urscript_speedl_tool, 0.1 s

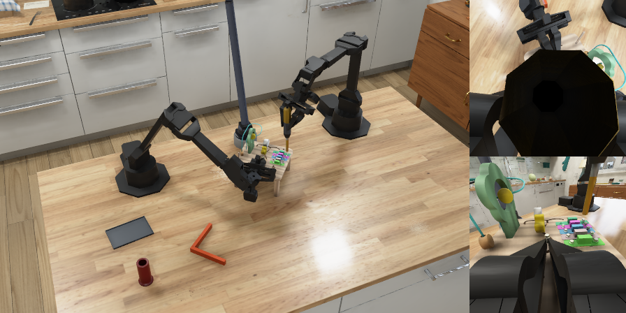R 88 1197 1460, 33 27 91, 94 0 -34, 2. L 177 1064 1503, -34 89 -29, -66 -1 75, 28. Camera 1310, -1 63 78, 100 1 0

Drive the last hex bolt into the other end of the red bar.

speedl(in_tool([0.006, 0.000, -0.003, -0.01, 0.25, -0.04]), a=5) # right
rq_move(255) # right
speedl(in_tool([0.000, 0.000, 0.000, 0.00, 0.00, 0.00]), a=5) # left
rq_move(168) # left
